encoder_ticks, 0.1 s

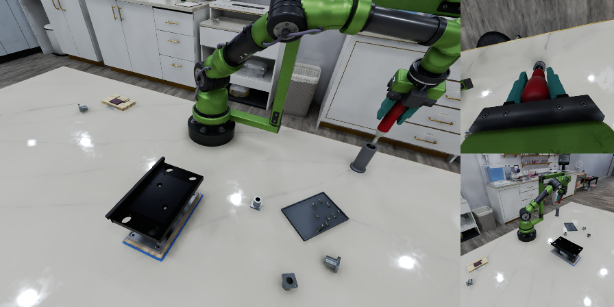R joints -57 47 56 67 -48 95 76, -39 510 202, -31 -1 -95, 0 100 -1, 38. Camera 607 294 500, -70 -25 -67, -38 92 6
1396,2578,2691,2809,1498,3131,2918,38

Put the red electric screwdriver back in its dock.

1398,2584,2703,2816,1485,3124,2932,0
